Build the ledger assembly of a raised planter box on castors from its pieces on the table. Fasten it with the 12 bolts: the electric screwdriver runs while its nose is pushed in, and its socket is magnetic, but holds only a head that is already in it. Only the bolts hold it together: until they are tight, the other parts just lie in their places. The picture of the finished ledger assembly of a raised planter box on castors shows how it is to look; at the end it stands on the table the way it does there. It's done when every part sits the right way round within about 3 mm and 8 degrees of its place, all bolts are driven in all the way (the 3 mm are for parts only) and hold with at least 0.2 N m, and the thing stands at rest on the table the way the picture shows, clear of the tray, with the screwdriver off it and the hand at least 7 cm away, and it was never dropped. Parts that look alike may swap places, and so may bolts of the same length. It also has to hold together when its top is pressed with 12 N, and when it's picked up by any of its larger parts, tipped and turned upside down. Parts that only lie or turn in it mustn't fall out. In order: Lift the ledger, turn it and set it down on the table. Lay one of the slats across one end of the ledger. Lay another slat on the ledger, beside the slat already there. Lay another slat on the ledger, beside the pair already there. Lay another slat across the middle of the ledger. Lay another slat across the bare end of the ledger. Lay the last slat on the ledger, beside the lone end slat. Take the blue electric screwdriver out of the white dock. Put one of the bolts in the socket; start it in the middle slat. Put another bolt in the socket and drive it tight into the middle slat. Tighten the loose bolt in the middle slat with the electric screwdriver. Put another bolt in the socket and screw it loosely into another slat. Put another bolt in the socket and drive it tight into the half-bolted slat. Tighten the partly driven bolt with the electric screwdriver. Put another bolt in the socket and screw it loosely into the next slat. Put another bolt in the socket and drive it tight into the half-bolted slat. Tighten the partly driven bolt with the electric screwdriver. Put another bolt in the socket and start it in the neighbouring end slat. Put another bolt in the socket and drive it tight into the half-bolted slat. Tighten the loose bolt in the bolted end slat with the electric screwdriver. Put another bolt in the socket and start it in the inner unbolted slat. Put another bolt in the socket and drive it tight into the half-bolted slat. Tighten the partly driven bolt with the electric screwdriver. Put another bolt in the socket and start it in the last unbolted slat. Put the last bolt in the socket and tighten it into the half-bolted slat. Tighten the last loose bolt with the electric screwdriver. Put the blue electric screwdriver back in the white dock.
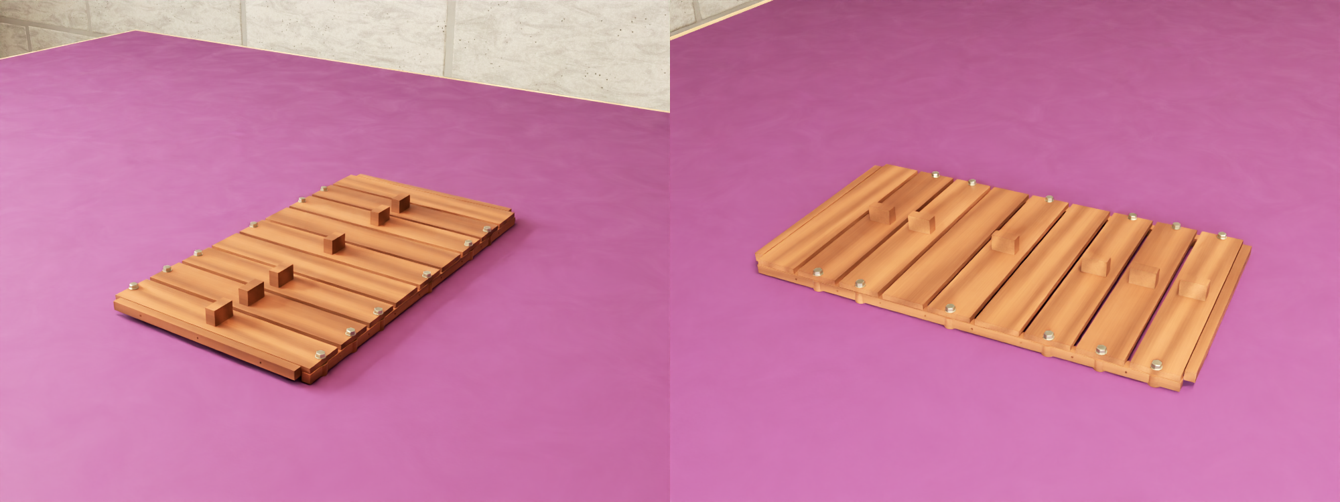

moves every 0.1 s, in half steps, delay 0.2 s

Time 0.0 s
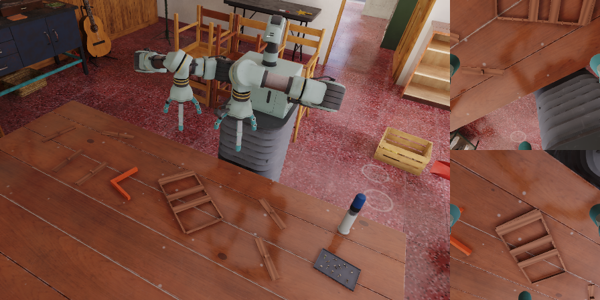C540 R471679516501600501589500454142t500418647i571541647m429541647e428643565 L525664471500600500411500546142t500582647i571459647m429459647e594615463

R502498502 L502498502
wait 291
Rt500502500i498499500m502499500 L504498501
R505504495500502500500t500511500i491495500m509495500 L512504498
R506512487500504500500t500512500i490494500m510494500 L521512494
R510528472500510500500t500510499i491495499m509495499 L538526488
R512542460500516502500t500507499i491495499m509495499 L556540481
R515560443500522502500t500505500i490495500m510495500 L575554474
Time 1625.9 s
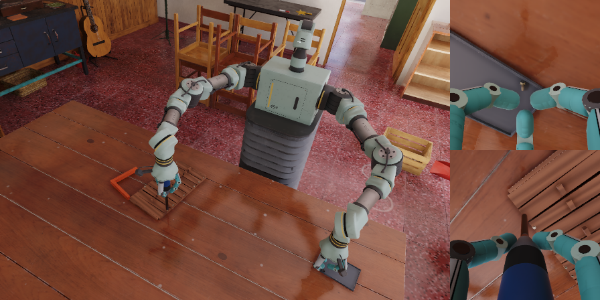C540 R462718445499600500521500598021t500481646i517508646m483508646e480649514 L609743388500600500413500451014t500515633i513492633m487492633e653660440

Rt498519490
Rt498519490
R503496506t498519490
Rt498519490
Rt498519490
Rt498519490m529486479
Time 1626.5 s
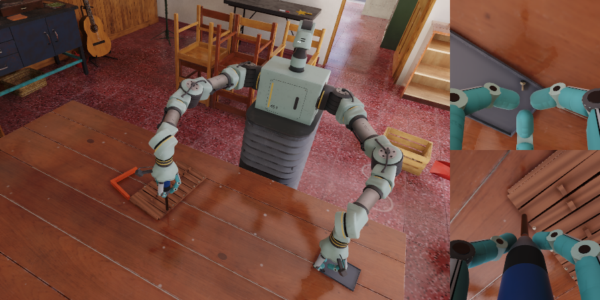C540 R462718445499600500521500598021t500481646i517508646m483508646e480650515 L609743388500600500413500451014t500515633i513492633m487492633e653660440

Rt498519490
Rt498519490
Rt498519490m529486480
Rt498519490
Rt498519490
Rt498519490m529486479
Rt498519490
Rt498519490
Rt498519490m529486480
Rt498519490
Rt498519490
Rt498519490m529486479
Rt498519490
Rt498519490
Rt498519490m529486480
Rt498519490
Rt498519490
Rt498519490m529486479
Rt498519490
Rt498519490
Rt498519490m529486480
Rt498519490
Rt498519490
Rt498519490
Rt498519490m529486479
Rt498519490
Rt498519490
Rt498519490m529486480
Rt498519490
Rt498519490
Rt498519490
Rt498519490
Rt498519490
Rt498519490
Rt498519490
Rt498519490
Rt498519490
Rt498519490
Rt498519490
Rt498519490
Rt498519490m529486479
Rt498519490
Rt498519490
Rt498519490m529486480
Rt498519490
Rt498519490
Rt498519490
Rt498519490
Rt498519490
Rt498519490
Rt498519490
Rt498519490
Rt498519490
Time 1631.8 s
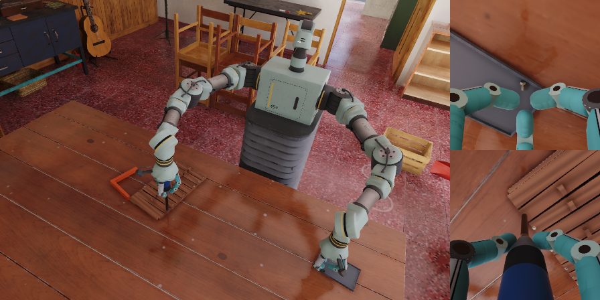C540 R462718445499600500521500598021t500481646i517508646m483508646e480649515 L609743388500600500413500451014t500515633i513492633m487492633e653660440

Rt498519490
Rt498519490
Rt498519490
Rt498519490
Rt498519490
Rt498519490
Rt498519490
Rt498519490
Rt498519490
Rt498519490
Rt498519490
Rt498519490
Rt498519490
Rt498519490
Rt498519490
Rt498519490
Rt498519490
Rt498519490
R501500506t498519490
R501502504t498519490
R501506504t498519490
R503508504t498519490
Rt498519490
R501506506t498519490m529485479
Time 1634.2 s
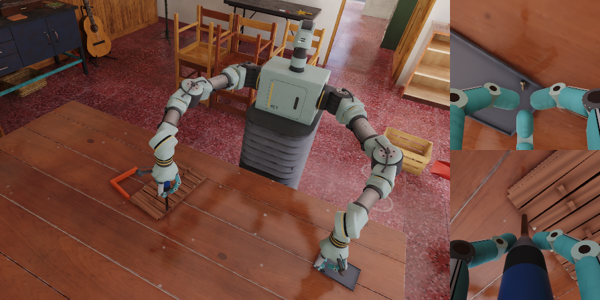C540 R462718445499600500521500598021t500481646i517508646m483508646e480650514 L609743389500600500413500451014t500515633i513492633m487492633e653660440

R501506506t498519490
Rt498519490
Rt498519490
Rt498519490
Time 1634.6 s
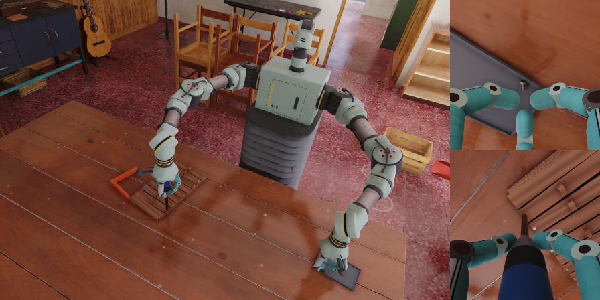C540 R462719445499600500521500598021t500481646i517508646m483508646e480650514 L609743389500600500413500452014t500515633i513492633m487492633e652660440

Rt498519490
Rt498519490
Rt498519490
Rt498519490
